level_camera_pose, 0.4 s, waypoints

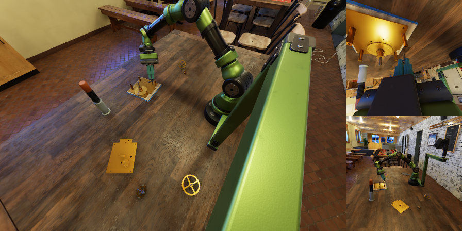R -127 442 560, 7 78 -63, 100 -3 7, 6. Camera 534, 0 83 55, 100 0 0
R468610390507578437600497507006

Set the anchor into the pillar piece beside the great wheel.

R466617388506577437600500509000
